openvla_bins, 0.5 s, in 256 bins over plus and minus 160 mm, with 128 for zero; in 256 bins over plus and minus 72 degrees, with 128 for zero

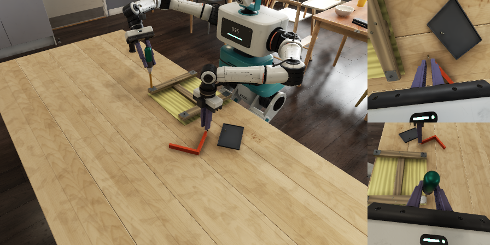R -163 -281 1302, 33 94 10, -86 34 -38, 32. L 96 12 1202, 0 76 65, 62 51 -60, 14. Base. Camera 839, -1 -76 -65

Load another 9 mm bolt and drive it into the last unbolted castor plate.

128 128 128 128 128 128 0 128 128 128 128 128 128 28 128 128 128
